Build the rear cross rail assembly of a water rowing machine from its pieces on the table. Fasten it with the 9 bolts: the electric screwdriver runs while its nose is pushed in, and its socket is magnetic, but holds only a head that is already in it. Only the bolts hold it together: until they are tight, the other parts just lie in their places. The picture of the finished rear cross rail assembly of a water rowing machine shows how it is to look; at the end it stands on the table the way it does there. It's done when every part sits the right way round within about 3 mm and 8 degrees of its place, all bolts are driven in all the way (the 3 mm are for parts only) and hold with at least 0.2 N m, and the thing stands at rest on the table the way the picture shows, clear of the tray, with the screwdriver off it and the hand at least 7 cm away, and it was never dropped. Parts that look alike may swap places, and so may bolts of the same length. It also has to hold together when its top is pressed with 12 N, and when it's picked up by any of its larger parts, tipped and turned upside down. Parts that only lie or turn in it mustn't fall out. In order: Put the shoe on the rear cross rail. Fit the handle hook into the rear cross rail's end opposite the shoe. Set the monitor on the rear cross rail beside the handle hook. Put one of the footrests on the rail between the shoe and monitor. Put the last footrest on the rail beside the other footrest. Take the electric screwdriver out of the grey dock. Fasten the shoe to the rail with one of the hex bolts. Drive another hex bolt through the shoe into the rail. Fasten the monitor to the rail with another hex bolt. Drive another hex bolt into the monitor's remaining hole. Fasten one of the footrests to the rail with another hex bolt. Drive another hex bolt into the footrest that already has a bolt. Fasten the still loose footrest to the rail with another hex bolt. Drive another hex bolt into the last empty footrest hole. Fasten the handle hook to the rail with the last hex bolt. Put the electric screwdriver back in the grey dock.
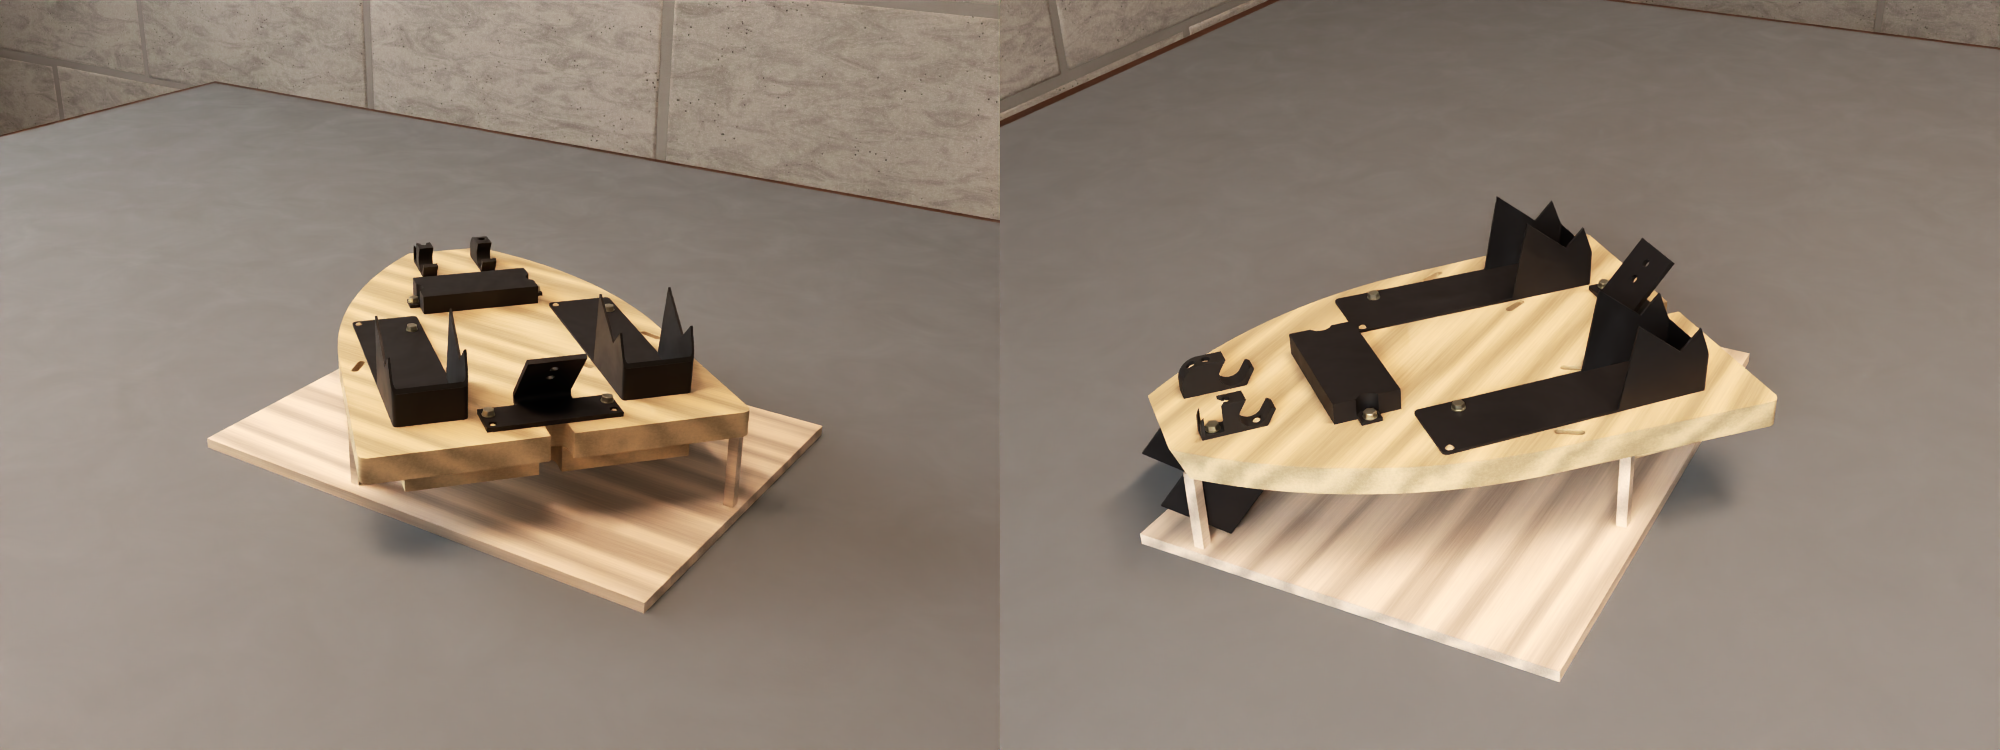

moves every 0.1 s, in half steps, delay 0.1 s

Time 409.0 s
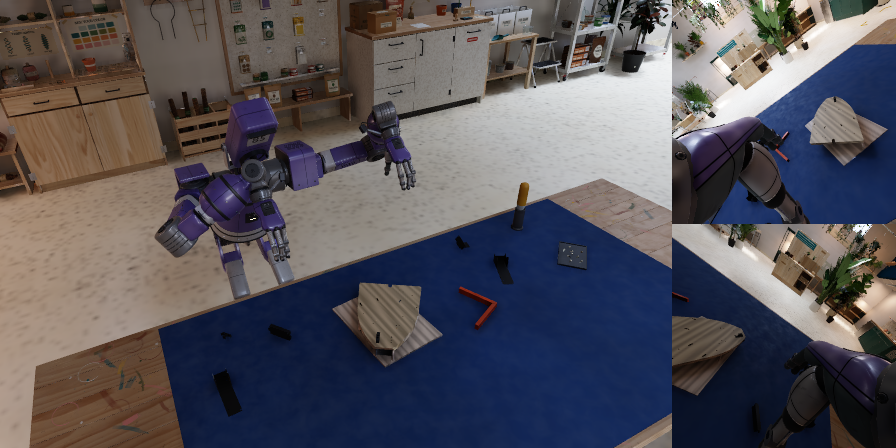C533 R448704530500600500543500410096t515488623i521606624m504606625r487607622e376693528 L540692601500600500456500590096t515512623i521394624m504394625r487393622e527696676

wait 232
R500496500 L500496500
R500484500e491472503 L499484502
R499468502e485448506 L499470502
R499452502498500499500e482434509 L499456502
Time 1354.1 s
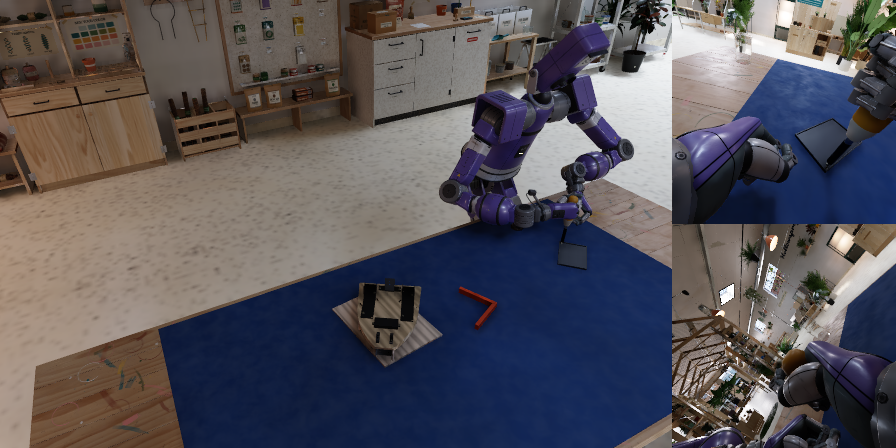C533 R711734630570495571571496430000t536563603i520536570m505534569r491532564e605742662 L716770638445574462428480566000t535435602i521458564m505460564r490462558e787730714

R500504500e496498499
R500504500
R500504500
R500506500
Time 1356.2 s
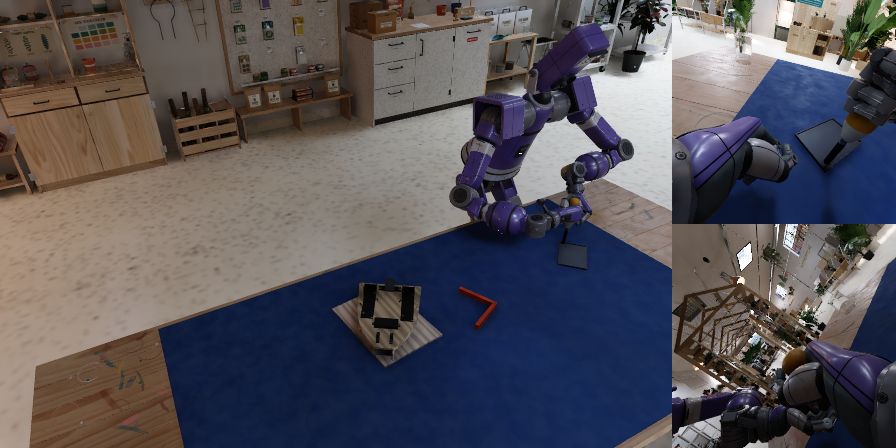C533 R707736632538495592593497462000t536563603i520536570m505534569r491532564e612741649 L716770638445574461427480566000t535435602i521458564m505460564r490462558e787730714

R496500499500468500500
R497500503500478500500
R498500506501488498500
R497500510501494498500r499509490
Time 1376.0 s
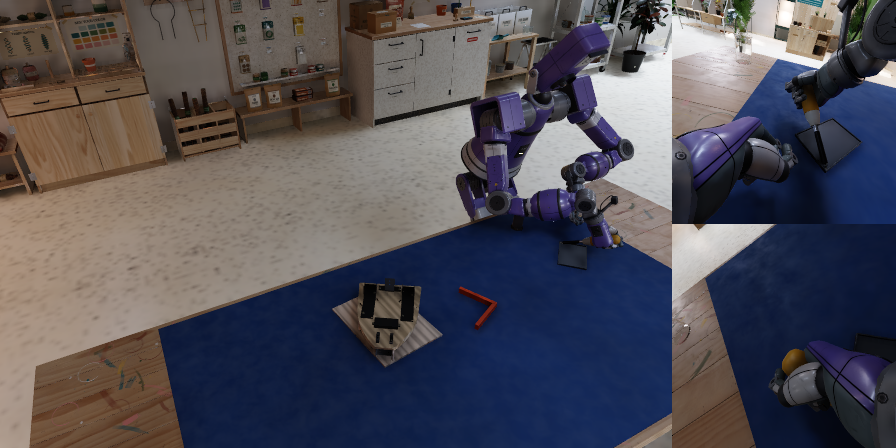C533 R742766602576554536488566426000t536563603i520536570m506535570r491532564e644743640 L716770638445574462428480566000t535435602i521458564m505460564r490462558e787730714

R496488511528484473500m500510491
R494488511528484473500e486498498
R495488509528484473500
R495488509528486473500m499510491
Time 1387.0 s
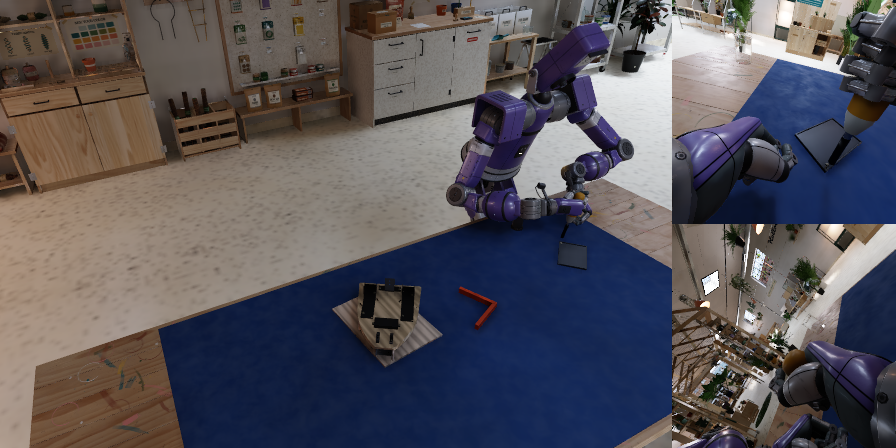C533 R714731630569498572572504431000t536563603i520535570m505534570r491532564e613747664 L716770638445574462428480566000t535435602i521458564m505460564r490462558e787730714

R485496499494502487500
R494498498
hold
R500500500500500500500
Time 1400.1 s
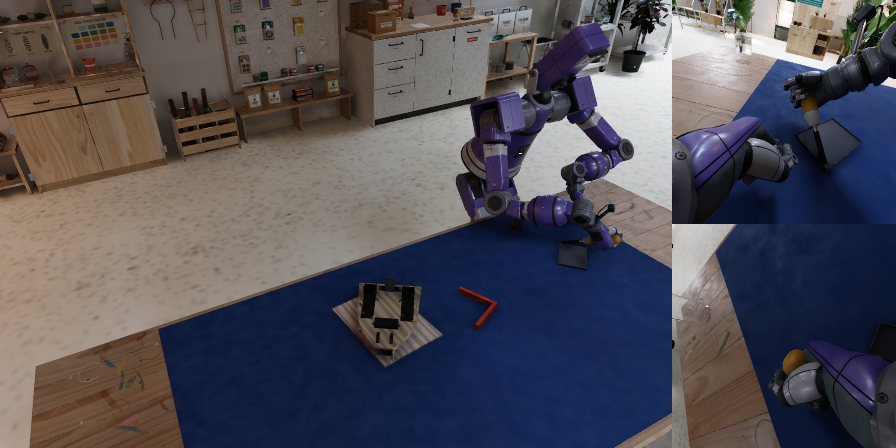C533 R742762605576530557512581442000t536563603i520536570m505534569r491532563e644743639 L716770638445574462428480566000t535435602i521458564m505460564r490462558e787730714

R496488507528482473500
R496488507525484475500
R494488506527484475500
R494488504525484475500i500508486
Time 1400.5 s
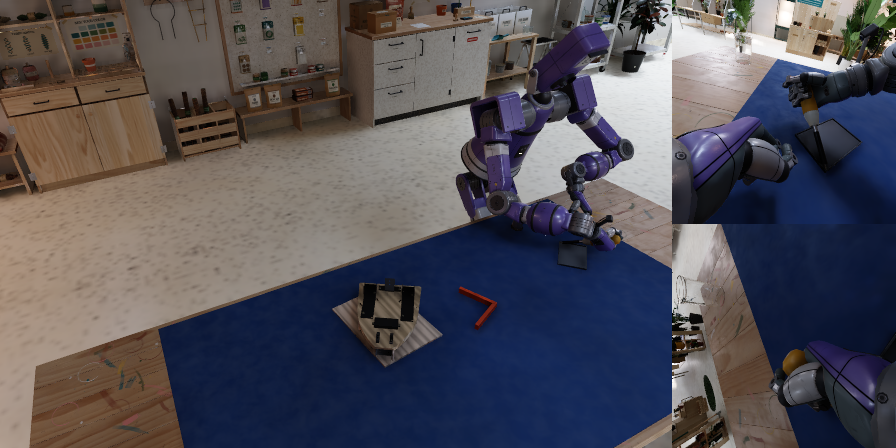C533 R741759607571505570532586462000t536563603i520536570m505534569r491532563e646742638 L716770638445574462427480566000t535435602i521458564m505460564r490462558e787730714

R494488504525482475500
R492488504527482475500
R492488504527484475500
R491488501525484475500r500510491
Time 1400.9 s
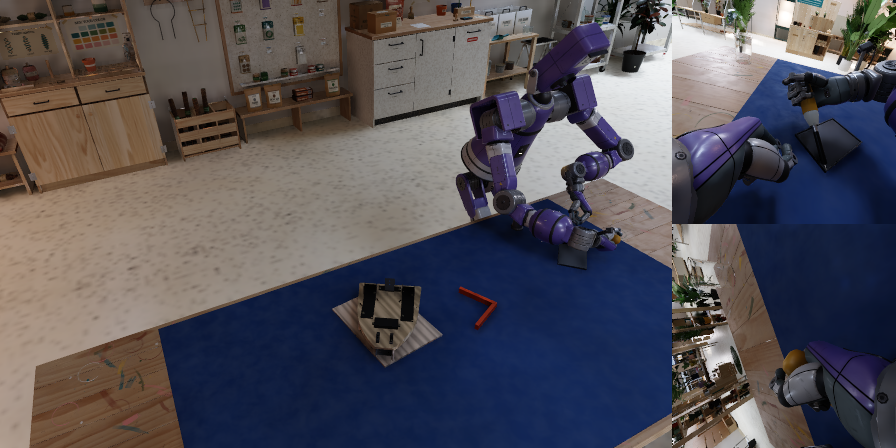C533 R739755608559480578550585484000t536563603i519536570m505534569r491531563e652739635 L716770638445574461427480566000t535435602i521458564m505460564r490462558e787730714

R493492502521486480500
R496494501513492485500
R502502501496504501500i501508486
R506510502480516515500m500511492
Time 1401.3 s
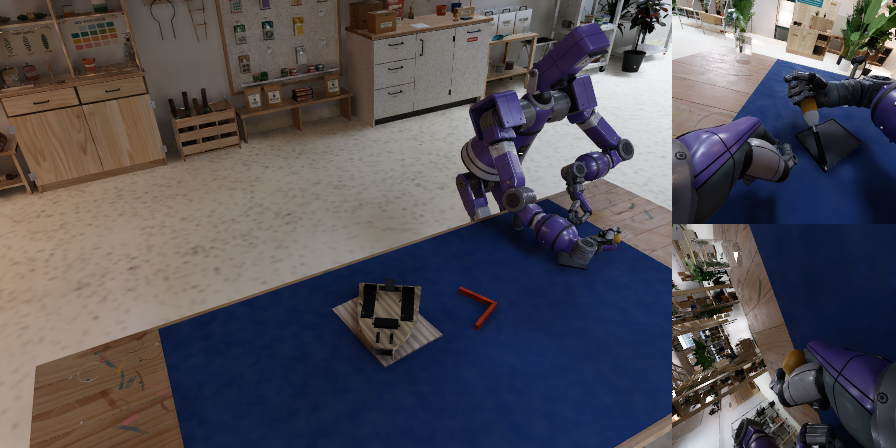C533 R737752608547460579562579503000t536563603i519536570m505534569r491532563e659735631 L716770638445574462427480566000t535435602i521458564m505460564r490462558e787730714

R508512502475520519500r499510491
R508512501472520520500
R509514499472522522500
R507514498472522520500
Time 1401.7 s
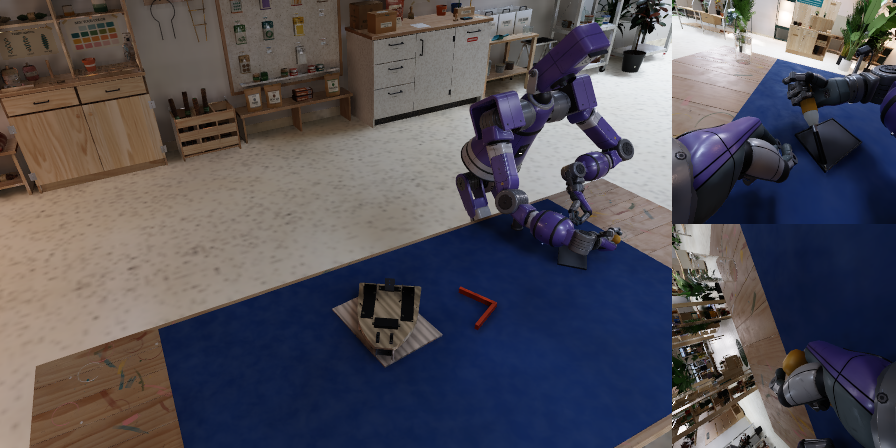C533 R739755608559480578550585484000t536563603i520536570m505535570r491532563e652739635 L716770638445574462428480566000t535435602i521458564m505460564r490462558e787730714

R507514498472522520500
R507512498472520520500
R506512496472520520500
R506514496472522520500
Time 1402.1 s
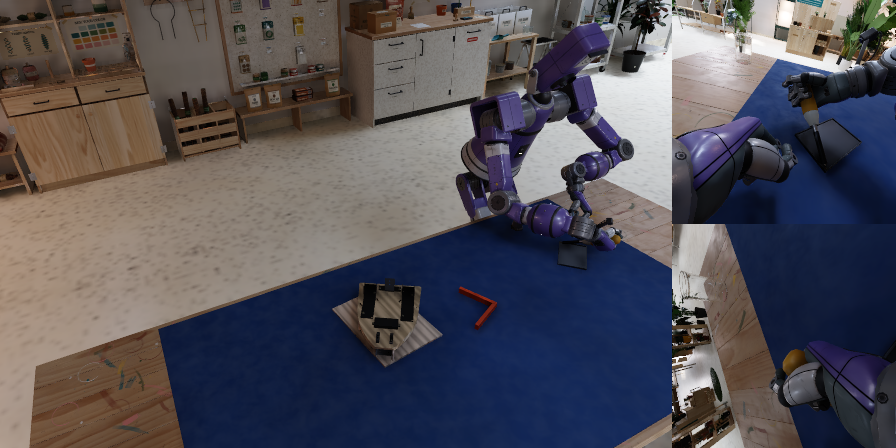C533 R741759607570505571532586461000t536563603i520536570m505535570r491532563e646741638 L716770638445574462428480566000t535435602i521458564m505460564r490462558e787730714

R502514494472522520500
R502514494472520520500r498509491
R502514494472520520500
R500512494472520520500
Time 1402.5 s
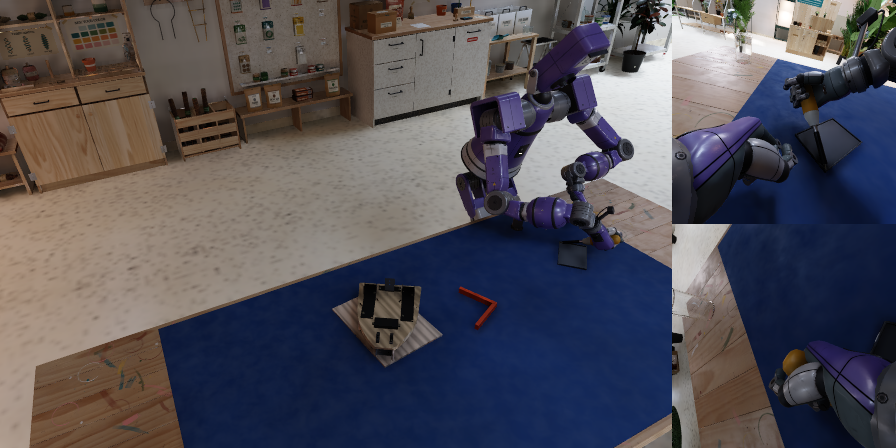C533 R742762605576530557512580442000t536563603i520536570m505535570r491532563e643742639 L716770638445574462428480566000t535435602i521458564m505460564r490462558e787730714

R501512492472520520500m501510491
R501514492472520520500
R499514489472520522500
R499512491474520521500m500510491
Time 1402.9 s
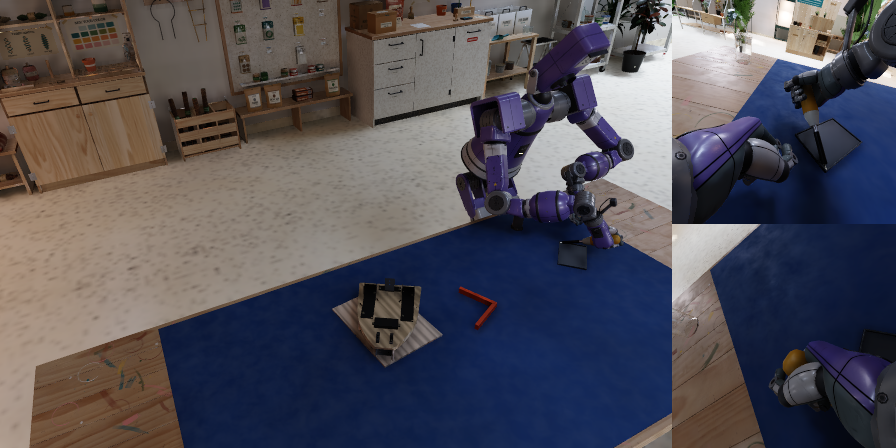C533 R742766603576552539491568427000t536563603i519536570m506534569r490532563e644743640 L716770638445574462428480566000t535435602i521458564m505460564r490462558e787730714

R499506491478518516500i502508486r500510491
R498502493482512511500
R500496494490508505500
R502490494i501508486
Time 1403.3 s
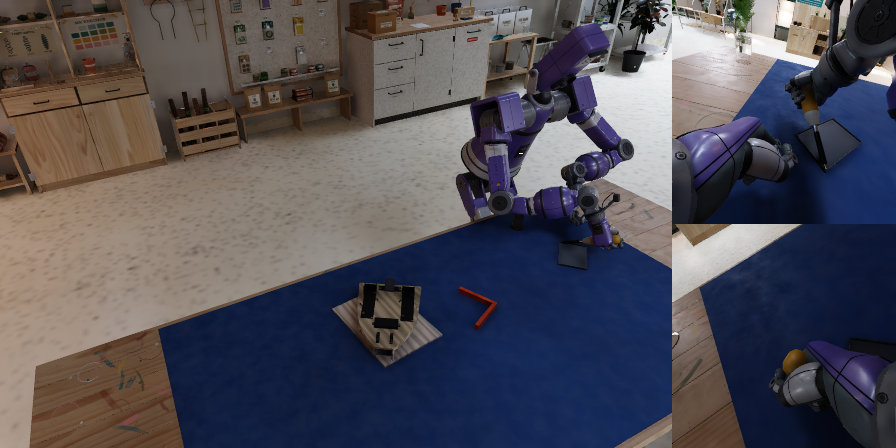C533 R741768600572566522475554420000t536563603i520536570m506534569r491532564e647743640 L716770638445574462428480566000t535435602i521458564m505460564r490462558e787730714

R505484491498502499500
R506480487
R509476486
R510478489r499509490
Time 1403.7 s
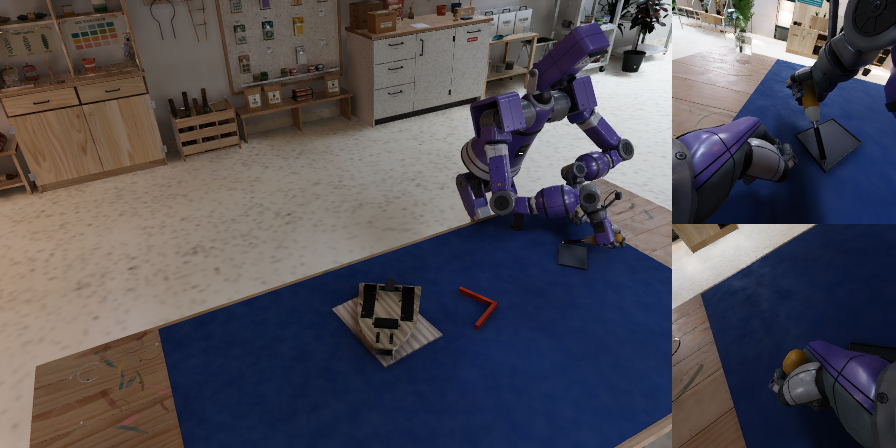C533 R742765599572566520474553419000t536563603i520536570m506534569r491532564e648743640 L716770638445574462428480566000t535435602i521458564m505460564r490462558e787730714

R506486494
Rm499510491
hold
hold
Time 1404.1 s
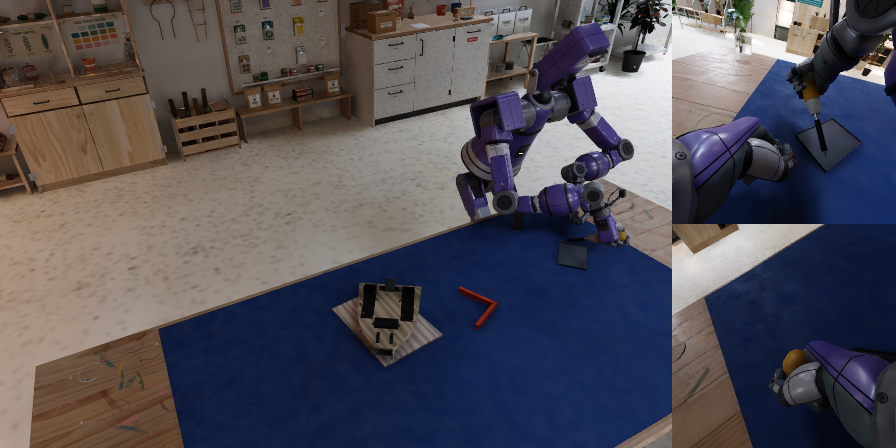C533 R744763597572566520474553419000t536563603i520536570m506534569r491532564e650742638 L716770638445574462428480566000t535435602i521458564m505460564r490462558e787730714

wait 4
Rm500510491
R500498500501500503500
hold
R500498500
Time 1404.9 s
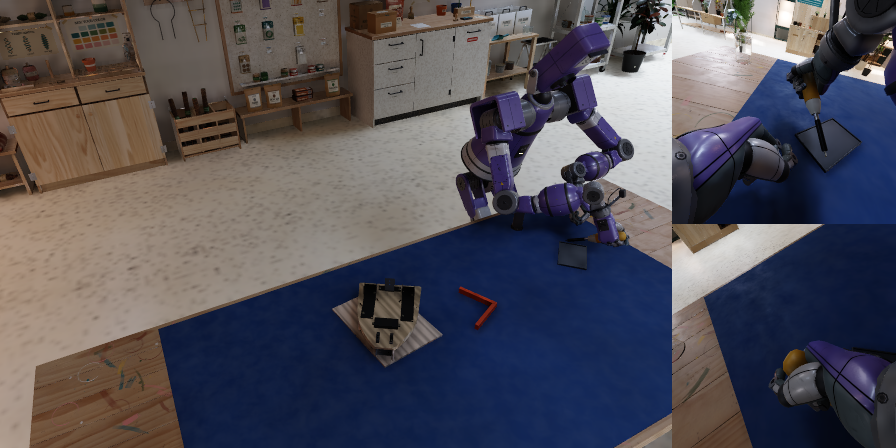C533 R744763597572566520474553419000t536563603i520535570m505534569r491532564e650741638 L716770638445574462428480566000t535435602i521458564m505460564r490462558e787730714

hold
Rr500509489
Rm501510491
hold
hold
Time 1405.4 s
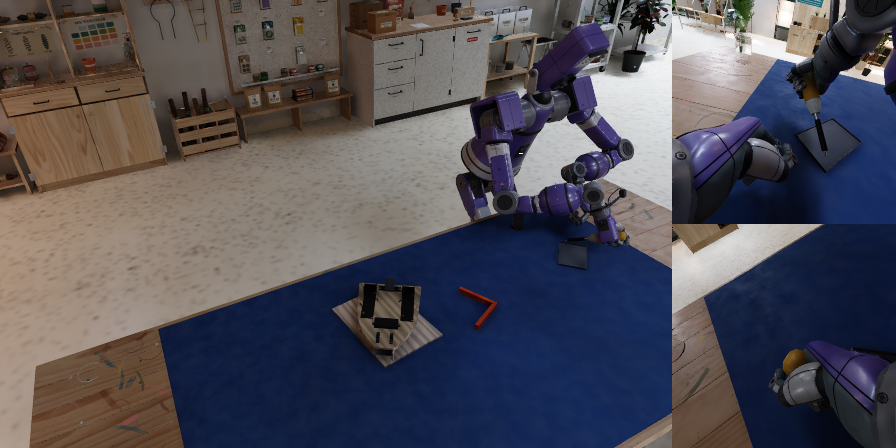C533 R744763597572566520474553419000t536563603i520535570m506534569r491532563e650741638 L716770638445574462428480566000t535435602i521458564m505460564r490462558e787730714

hold
hold
hold
Rm500510492
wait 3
Rm499510491r499509490
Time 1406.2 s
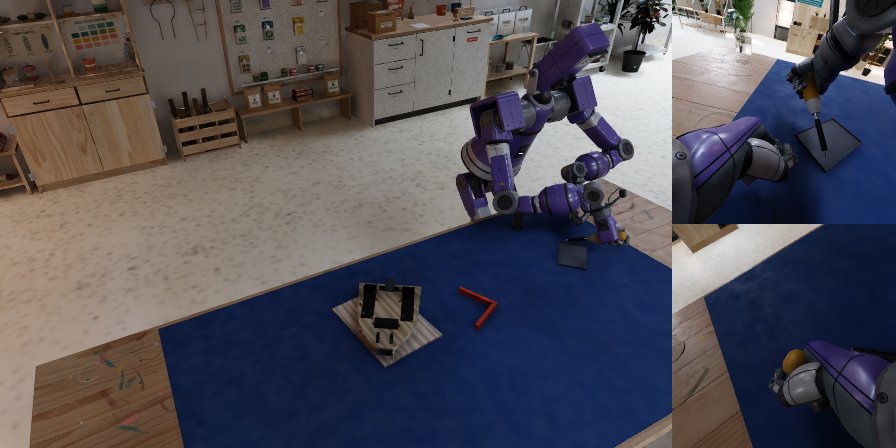C533 R744763597572566520474553419000t536563603i520535570m506534569r491532563e650741638 L716770638445574462428480566000t535435602i521458564m505460564r490462558e787730714

hold
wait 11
Rm500510492
hold
hold
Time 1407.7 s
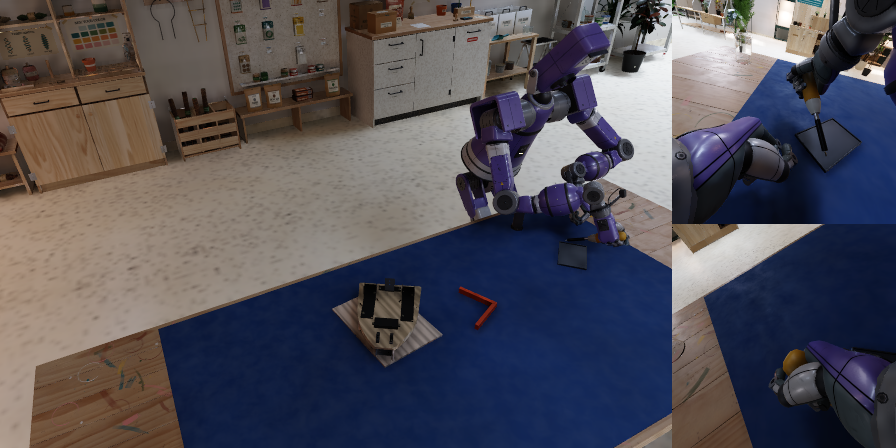C533 R744763597572566520474553419000t536563603i520535570m505534569r491532563e650741638 L716770638445574462428480566000t535435602i521458564m505460564r490462558e787730714

hold
hold
hold
Rm501510492
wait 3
Ri501508487
Rm500510491
hold
hold
R497490497500500500500e494494492
R494478494498500499500m499510491
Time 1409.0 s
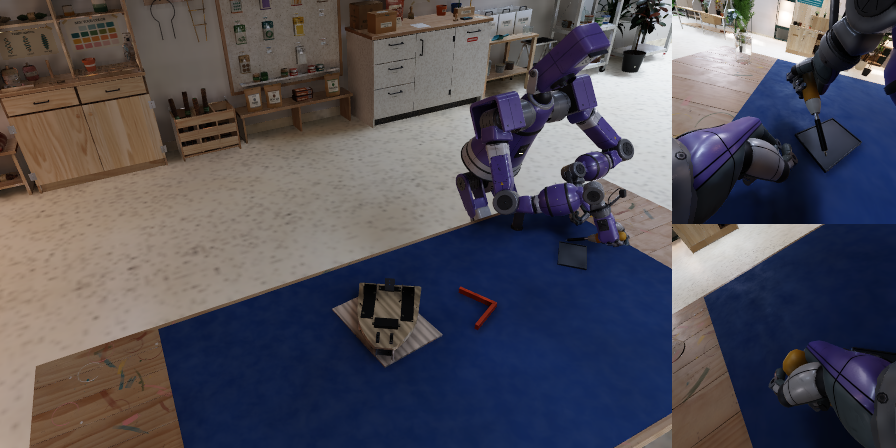C533 R744763597572566520474553419000t536563603i520535570m506534569r491532563e650741638 L716770638445574462428480566000t535435602i521458564m505460564r490462558e787730714

R483468486497498497500
R473466481494496492500
R458456467492494487500 L492496491500502500500
R444448459489494482500 L484492478
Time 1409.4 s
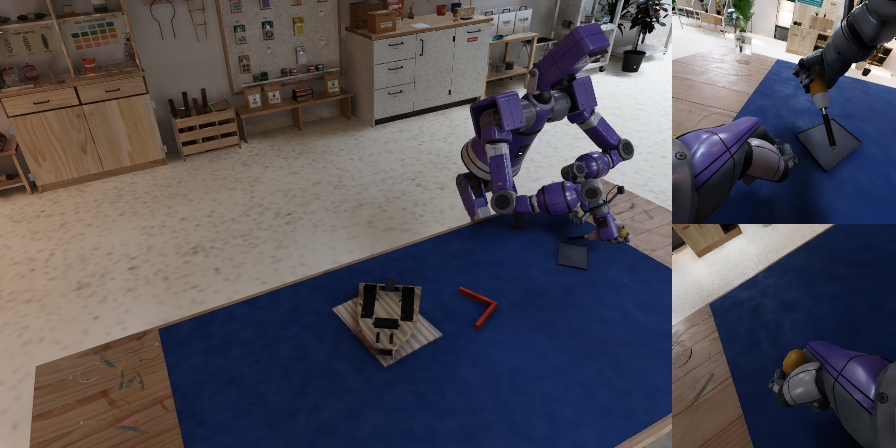C533 R740756594575563519478551417000t536563603i520535570m505534569r491532563e644740636 L716770638445574462428480566000t535435602i521458564m505460564r490462558e787730714

R433440453486494479500i502508487 L469484458497506501500
R427442453484492478500e415486497 L459480445497508501500
R423442454484492478500 L449474431497510501500e466504424
R420444455487492477500 L443472422497512501500
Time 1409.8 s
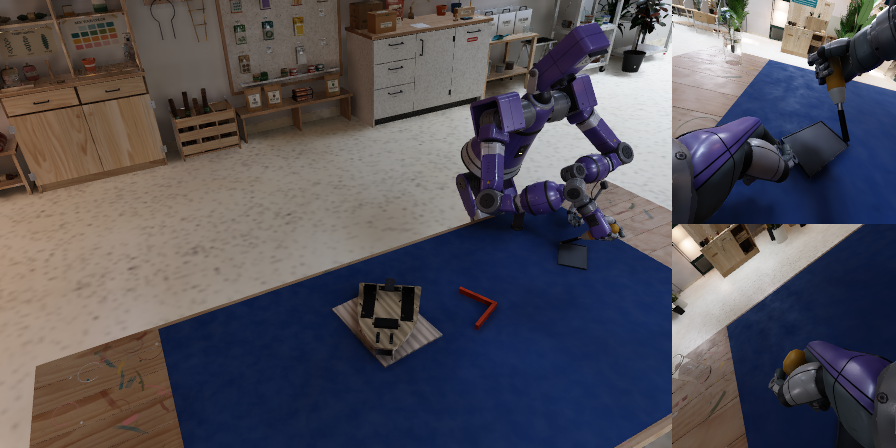C533 R729745585582554517488546412000t536563603i520535570m505534569r491532563e632739635 L710768630443573463430480569000t535435602i521458564m505460564r490462558e783732707

R422446455487492477500 L442472420496512501500
R421446453485492476500m500510492 L445470419496512501500e457492421
R418448454484492478500 L445468419496510501500
R419450457486494479500i501508487r500509490 L445470419497510501500e455480426
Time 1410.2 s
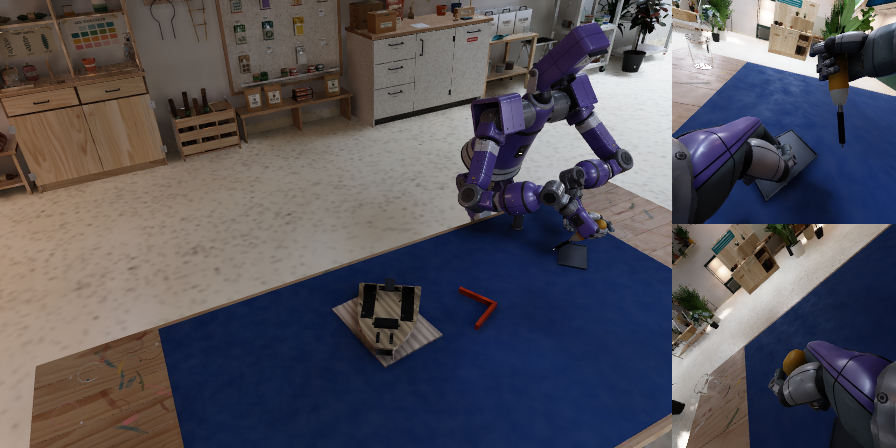C533 R712733576590541517501538407000t536563603i520535570m505534569r491532563e616734636 L698762614439572466437482575000t535435602i521458564m505460564r490462558e774731690

R417452458487494477500 L443470418497512503500
R414456461485492476500 L445470419495512503500
R414458461485492476500m501510492 L445470419496512501500e449470437
R415454457484492478500 L445468419496512501500
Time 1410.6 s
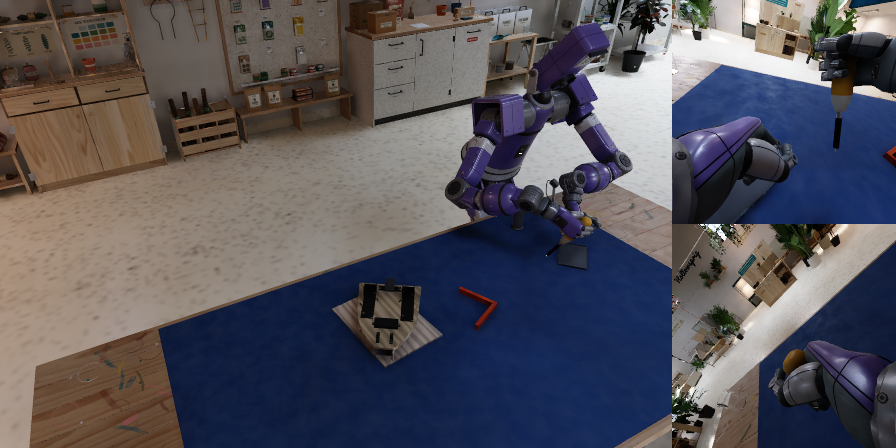C533 R696723567595527518511527404000t536563603i520535570m505534569r491532563e605730639 L687756597436570470443483580000t535435602i521458564m505460564r490462558e764727675

R418458456486492479500 L444470421497510501500
R415462457486492479500 L444472421497510501500e440458445
R411464458487492477500 L447474426496510501500e450438441
R411464458485492476500 L457476433496510501500e459430446
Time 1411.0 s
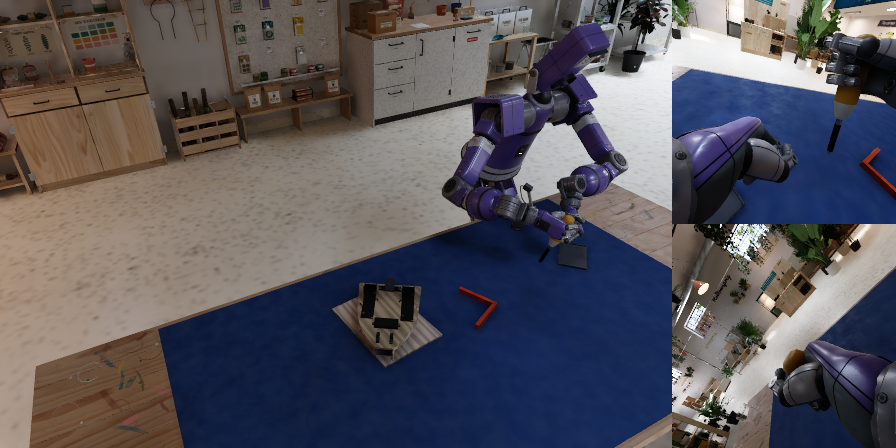C533 R678714558597513521520514403000t536563603i520535570m506534570r491532563e604729639 L675749580433569474450484585000t535435602i521458564m505460564r490462558e752719662

R414468461484494478500m500510491 L468482450497506501500e466446463
R423472464487494483500 L481488468497504501500
R439476474490494486500 L490494484
R459482482492496491500
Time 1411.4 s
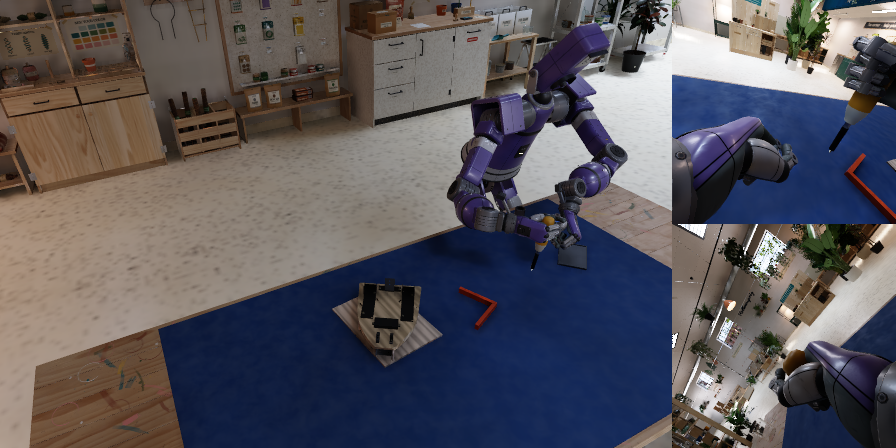C533 R658706549597498526526499403000t536563603i520535570m506534569r491532563e608725631 L667745569431568477455485588000t535435602i521458564m505460564r490462558e744708654

R482492492497498497500m499510492
R492496498
L500500500
Rr499509490
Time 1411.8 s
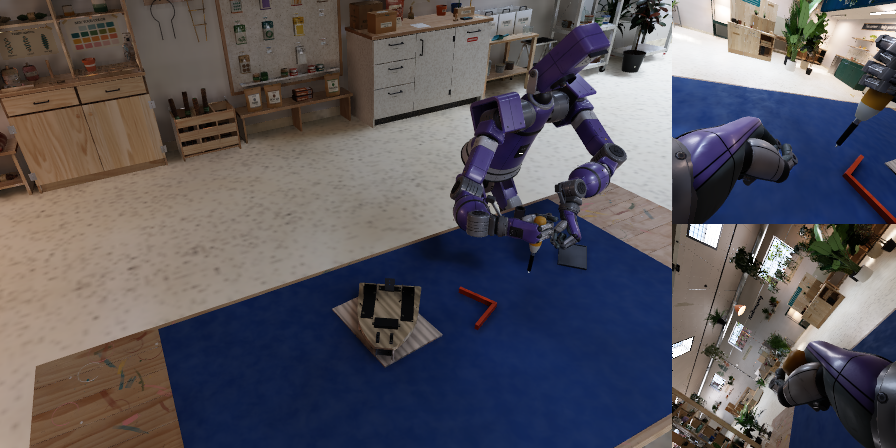C533 R654705547596495527527496404000t536563603i520535570m505534569r491532563e608724630 L667745568431568476455485588000t535435602i521458564m505460564r490462558e744708654

hold
hold
B500499500
R500498500 B500497500
B500494500
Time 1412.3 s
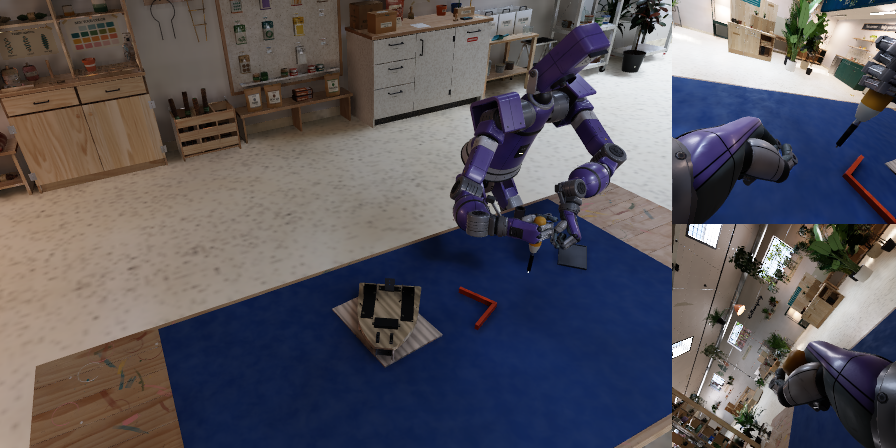C533 R654705547596495527527496404000t536563603i520535570m505534569r491532563e608724630 L667745568431568476455485588000t535435602i521458564m505460564r490462558e744708654

B500491500
R500500500498500499500 B500489500
B500486500
R500498500m500510491 B500483500
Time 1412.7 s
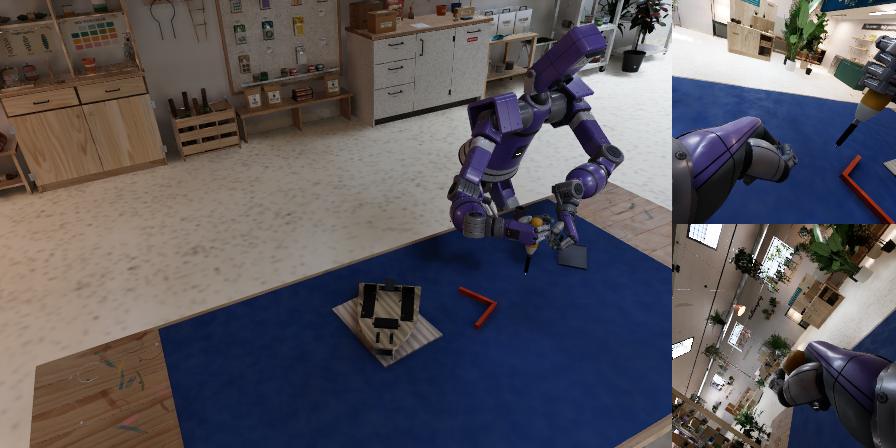C533 R651705545596495527527496404000t536563603i520535570m505534569r491532563e605724628 L663745567431568476455485588000t535435602i521458564m505460564r490462558e741708652

B500480500
B500478500
B500476500
B500473500
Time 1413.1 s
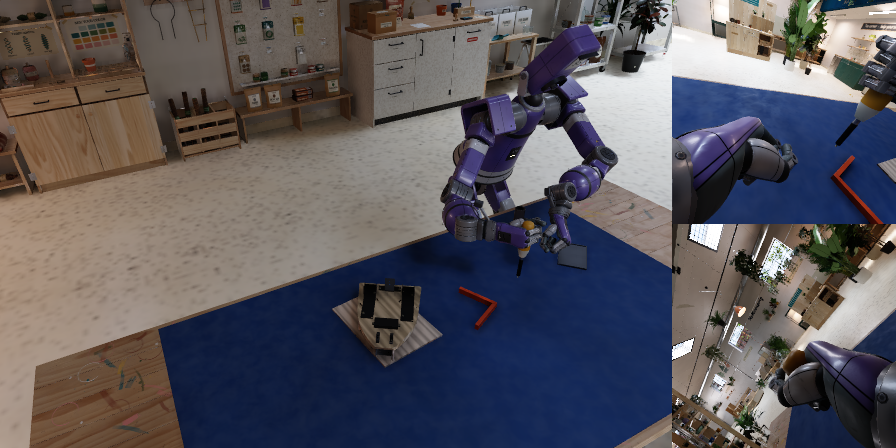C533 R643705542596495527527496404000t536563603i520535570m505534569r491532563e599724625 L655745563431568476455485588000t535435602i521458564m505460564r490462558e734708649

B500471500
B500469500
B500468500
B500466500
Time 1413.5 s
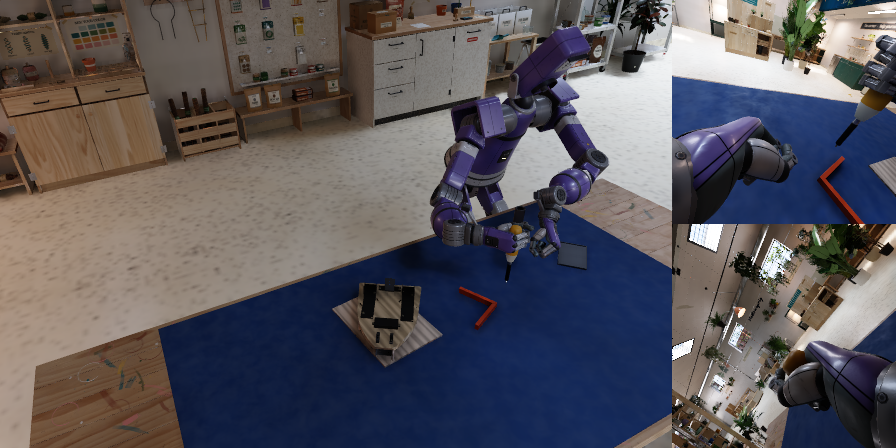C533 R632705536596495527527496404000t536563603i520535570m505534569r491532563e588724620 L645745557431568476455485588000t535435602i521458564m505460564r490462558e723708644

B500464501
Ri501509487 B500462501
B499461500
Rm501511492 B499461500
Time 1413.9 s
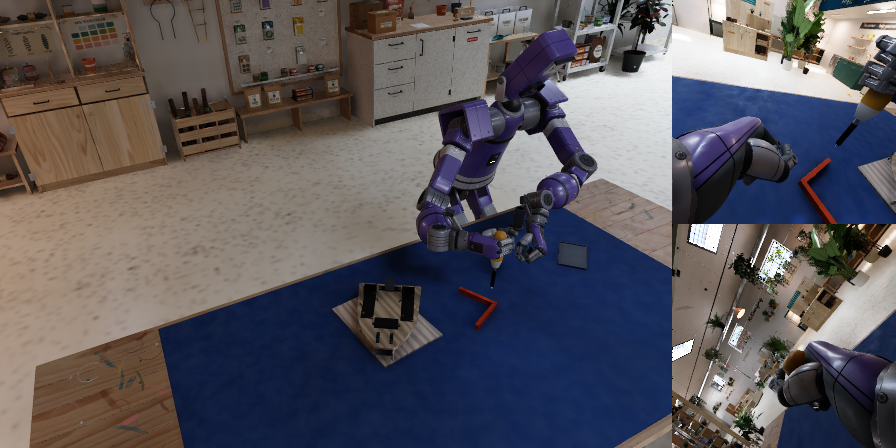C533 R619705529596495527527496404000t536563603i520535570m505534569r491532563e575724613 L631745551431568476455485588000t535435602i521458564m505460564r490462558e710708637

B500459500
B500459500
B500459500
B500458500
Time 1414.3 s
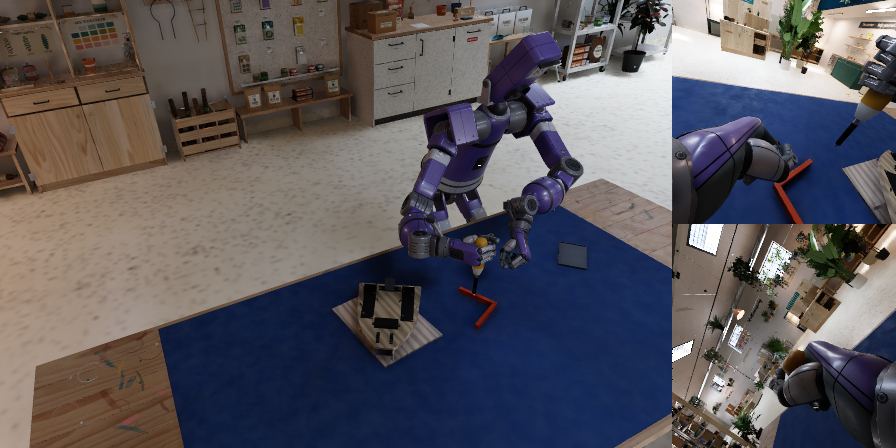C533 R604705522596495527527496404000t536563603i520536570m506535570r491532563e560724606 L616745543431568476455485588000t535435602i521458564m505460564r490462558e695708630

B500458500
Rm499510491 B500458500
B500459500
B500459500
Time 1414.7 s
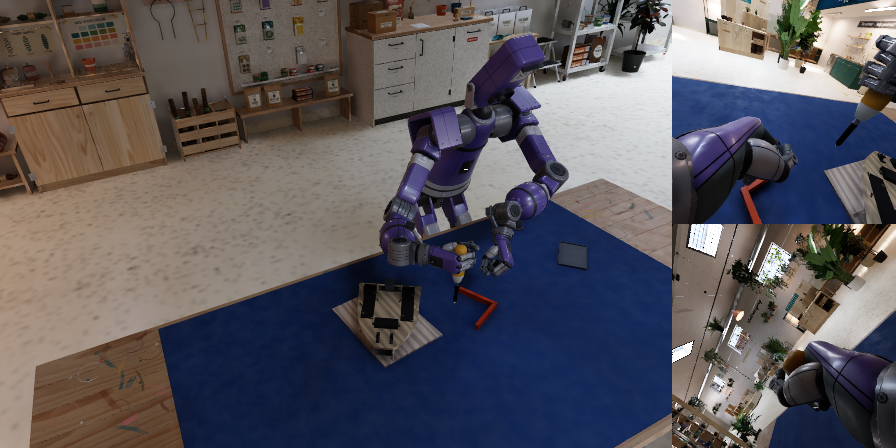C533 R588705514596495527527496404000t536563603i520536570m506534569r491532563e544724598 L600745536431568476455485588000t535435602i521458564m505460564r490462558e679708622

B500460500
B500461500
B500462500
B500462501
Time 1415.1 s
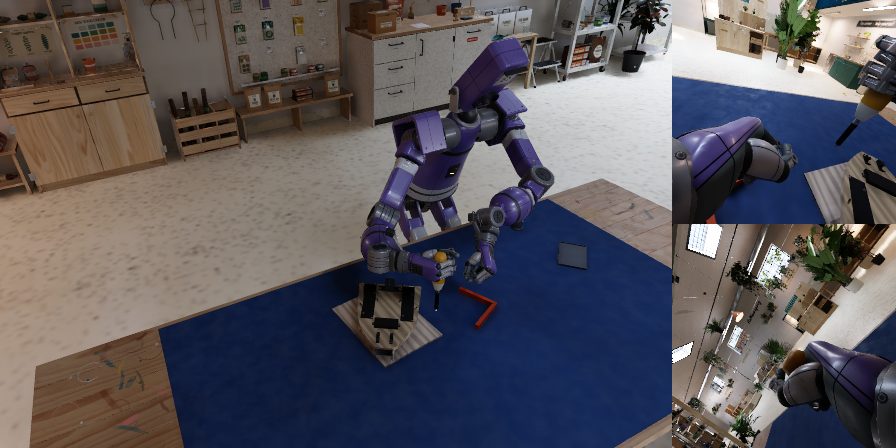C533 R573705507596495527527496404000t536563603i520535570m505534569r491532563e529724591 L585745528431568476455485588000t535435602i521458564m505460564r490462558e664708615

B500464501
B499466500
B499468500
B500470500
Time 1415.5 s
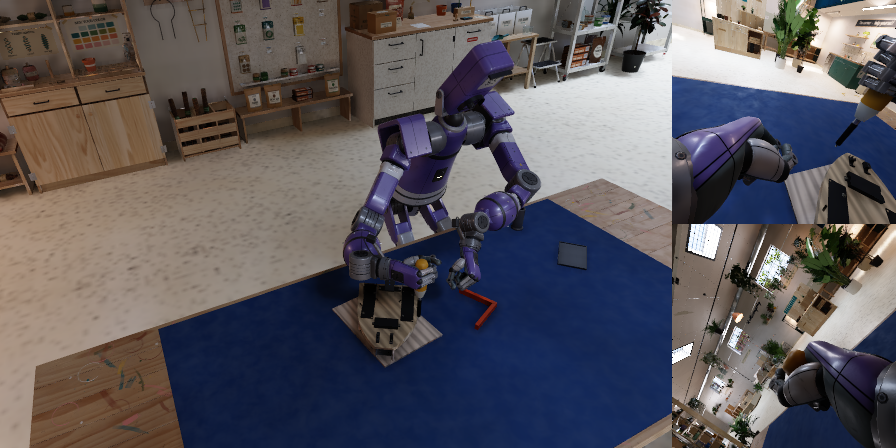C533 R558705500596495528527496404000t536563603i520535570m505534569r491532563e512724583 L571745521431568476455485588000t535435602i521458564m505460564r490462558e647708607

B500472500
B500473500
B500475500
B500478500
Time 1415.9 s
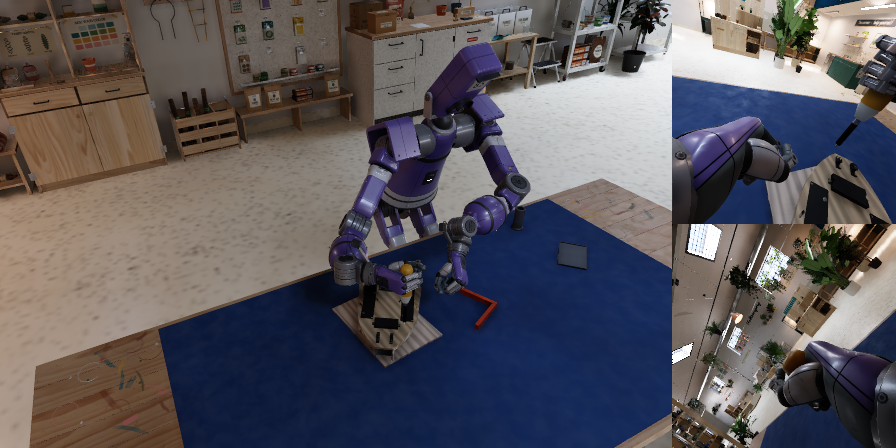C533 R549705495596495528527496404000t536563603i520535570m505534569r491532563e505724579 L562745517431568476455485588000t535435602i521458564m505460564r490462558e640708603

Rm500510492 B500481500
B500484500
B500487500
B500489500
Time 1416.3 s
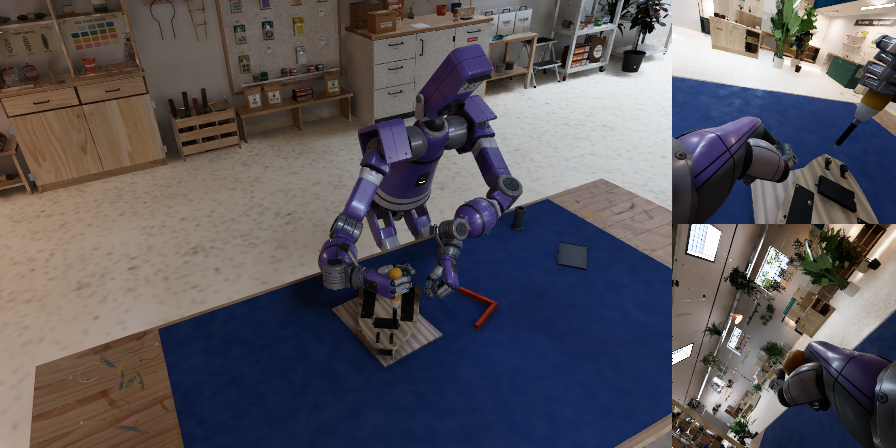C533 R542705492596495528527496404000t536563603i520535570m505534569r491532563e497724575 L555745513431568476455485588000t535435602i521458564m505460564r490462558e632708600

B500491500
B500494500
hold
hold
